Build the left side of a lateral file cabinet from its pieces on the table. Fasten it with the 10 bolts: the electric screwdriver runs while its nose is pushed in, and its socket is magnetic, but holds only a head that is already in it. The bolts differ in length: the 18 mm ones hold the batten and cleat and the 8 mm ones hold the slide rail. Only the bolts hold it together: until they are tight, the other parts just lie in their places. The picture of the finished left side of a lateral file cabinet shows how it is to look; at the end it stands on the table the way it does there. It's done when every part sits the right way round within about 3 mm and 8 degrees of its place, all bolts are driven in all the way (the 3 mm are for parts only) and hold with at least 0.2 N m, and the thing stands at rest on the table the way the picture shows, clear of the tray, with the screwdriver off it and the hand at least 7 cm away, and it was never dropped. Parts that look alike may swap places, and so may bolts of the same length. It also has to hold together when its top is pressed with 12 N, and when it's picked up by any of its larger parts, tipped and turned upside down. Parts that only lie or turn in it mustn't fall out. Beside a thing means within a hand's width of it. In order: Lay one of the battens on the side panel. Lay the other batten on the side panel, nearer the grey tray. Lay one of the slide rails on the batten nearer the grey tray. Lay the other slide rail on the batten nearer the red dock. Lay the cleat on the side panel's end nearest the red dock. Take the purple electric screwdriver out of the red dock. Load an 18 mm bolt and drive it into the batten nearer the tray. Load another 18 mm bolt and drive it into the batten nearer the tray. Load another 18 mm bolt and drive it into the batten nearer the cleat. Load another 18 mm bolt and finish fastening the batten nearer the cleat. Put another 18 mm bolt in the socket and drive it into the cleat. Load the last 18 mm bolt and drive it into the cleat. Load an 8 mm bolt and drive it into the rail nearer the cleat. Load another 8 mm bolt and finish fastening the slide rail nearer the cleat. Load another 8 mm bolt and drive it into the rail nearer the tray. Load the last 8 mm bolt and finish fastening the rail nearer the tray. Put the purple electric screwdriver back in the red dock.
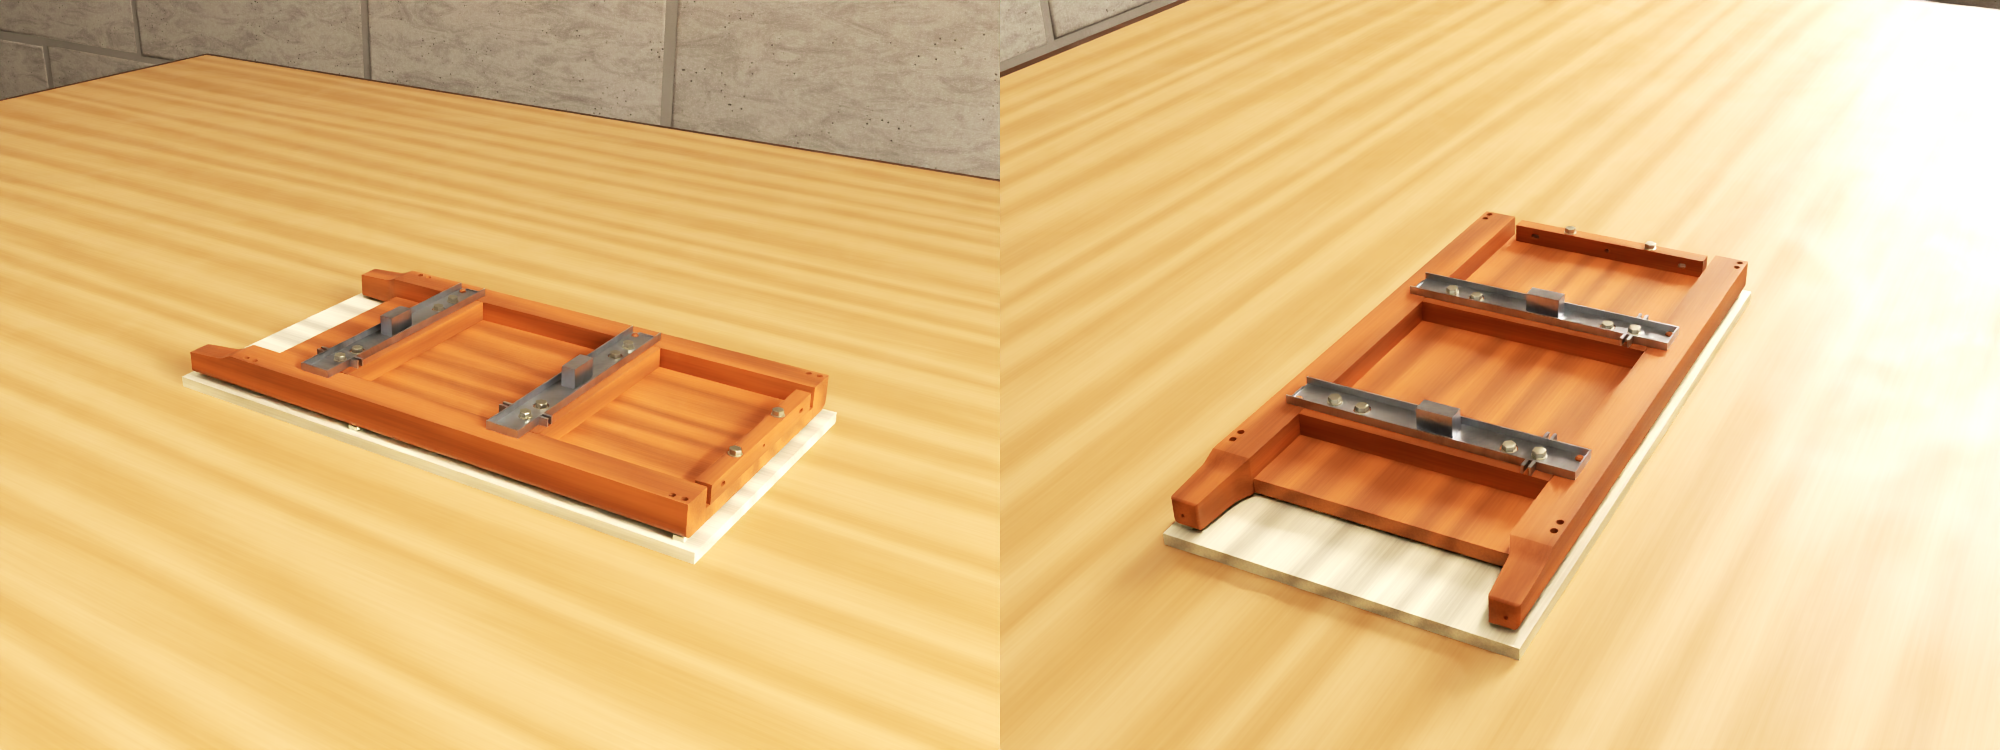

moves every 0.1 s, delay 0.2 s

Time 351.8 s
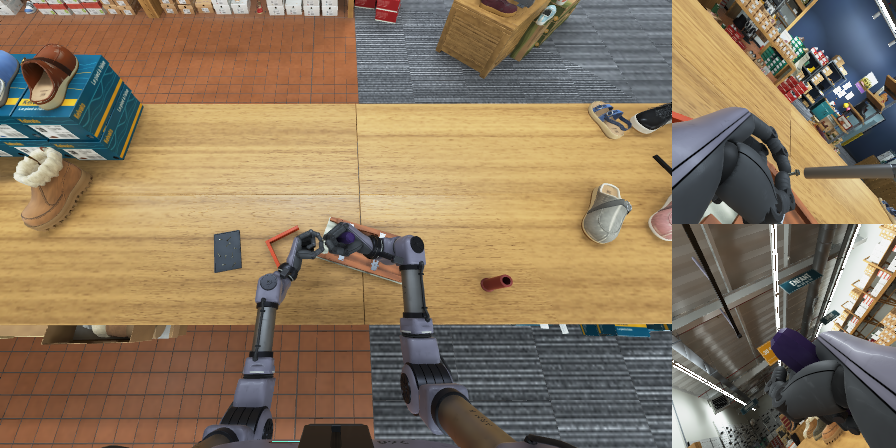C569 R490644286418480446462449577000t535564603i521539566m505538566r489534563l474531560e547653215 L488694308593513535536486408000t515460608i521449609m505456567r488458559l473461553e454653194 E500569

L502500503507502503500
L501500502505501502500
L501499501
L501498500
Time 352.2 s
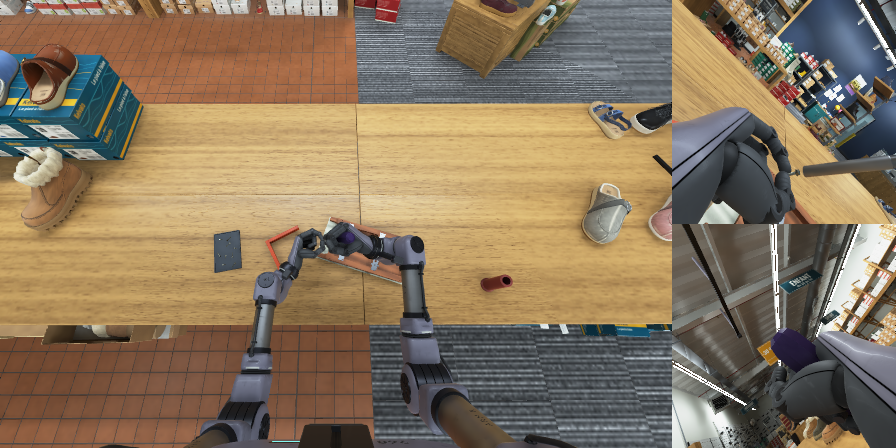C569 R490644286418480446462449577000t535564603i521539566m505538566r489534563l474531560e547653215 L489694309593513534535495406000t515460608i521449610m505456567r488458559l473461553e452653196 E500569

L501497500
L501497499
hold
L501498499
